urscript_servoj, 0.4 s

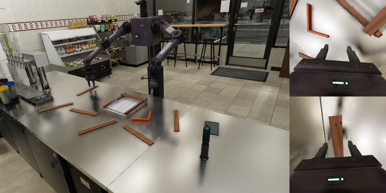R joints 48 39 -69 30 -59 -8 67, 496 -465 33, 0 0 -100, -9 100 0, 65. L joints 66 61 -104 84 -37 -19 -127, 522 390 116, 33 9 -94, -77 -56 -32, 60. Torso joints 883. Base. Camera 1641 1214 751, -71 -57 -42, -60 80 -6
servoj([0.8427, 0.6879, -1.2088, 0.5210, -1.0282, -0.1433, 1.1707]) # right
rq_move(104) # right
servoj([1.1581, 1.0582, -1.8183, 1.4576, -0.6478, -0.3315, -2.2227]) # left
rq_move(117) # left
set_torso([0.883])
set_base([0.000, 0.000, 0.0000])

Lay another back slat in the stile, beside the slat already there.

servoj([0.8578, 0.5942, -1.2340, 0.3427, -0.9929, -0.0935, 1.1003]) # right
rq_move(129) # right
servoj([1.1580, 1.0587, -1.8184, 1.4586, -0.6476, -0.3322, -2.2226]) # left
set_base([0.000, 0.000, -0.0006])
